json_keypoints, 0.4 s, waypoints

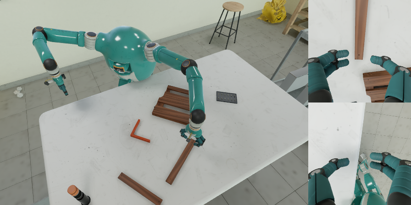R 439 -300 123, 0 -1 -100, -58 -82 1, 44, tips 0 -31 130, 12 30 131, -12 30 131. L 536 604 98, 1 0 -100, -26 -97 0, 46, tips 0 32 130, 12 -30 131, -12 -31 130. Base. Camera 1091 580 1065, -61 -21 -77, -31 95 -1
{"right": {"points": [438.5, -298.9, 242.8, 456.9, -273.7, 122.6, 420.3, -325.8, 123.0], "thumb": [0.0, -31.2, 129.7], "index": [11.5, 29.5, 130.6], "middle": [-11.5, 29.8, 130.9]}, "left": {"points": [534.4, 604.4, 218.4, 527.1, 572.4, 98.4, 544.2, 635.9, 98.5], "thumb": [0.0, 32.2, 129.7], "index": [11.5, -30.4, 131.0], "middle": [-11.5, -30.9, 130.4]}, "base": [0.0, 0.0, 0.000]}

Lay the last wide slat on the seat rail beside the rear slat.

{"right": {"points": [438.5, -298.8, 242.8, 457.0, -273.5, 122.6, 420.2, -325.9, 123.0], "thumb": [0.0, -31.2, 129.9], "index": [11.5, 29.0, 130.5], "middle": [-11.5, 29.9, 130.8]}, "left": {"points": [534.6, 604.8, 118.7, 526.8, 572.8, -1.3, 544.0, 636.4, -1.3], "thumb": [0.0, 32.4, 129.7], "index": [11.5, -29.8, 131.2], "middle": [-11.5, -31.1, 130.4]}, "base": [-0.1, 0.0, 0.000]}
